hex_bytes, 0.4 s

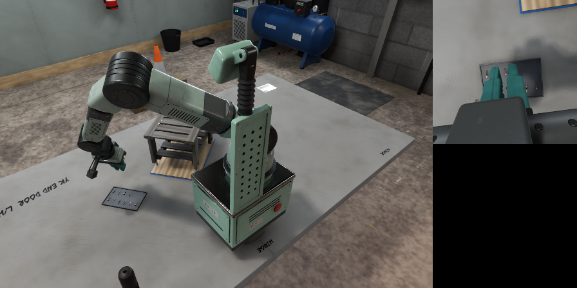R -370 739 823, 8 91 41, 98 -1 -18, 11. Camera 1644, -1 61 79, 100 2 0

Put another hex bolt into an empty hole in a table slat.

5FC7A8AED81E9EF7EAE1E
